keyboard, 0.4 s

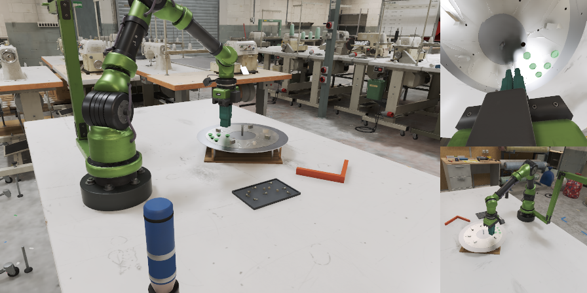R 21 313 1063, 0 100 0, -53 0 -85, 6. Camera 401, 0 35 94, 100 -1 0

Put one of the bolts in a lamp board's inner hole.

> d1 f14 s1 x6
